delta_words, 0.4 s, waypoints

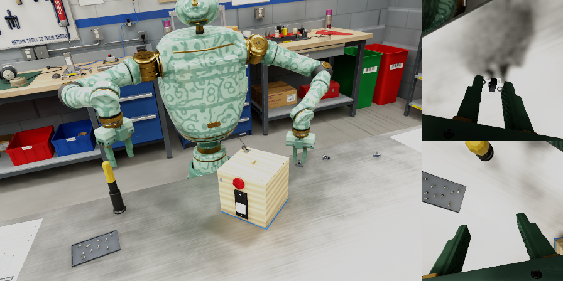R -331 472 839, 0 100 0, 57 0 82, 60. L 314 704 1113, 0 100 0, 92 0 -39, 25. Base. Camera 730, -4 46 89, 100 9 0

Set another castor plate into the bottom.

R right 0 L down 6 near 1 tipaway 0 B500500500
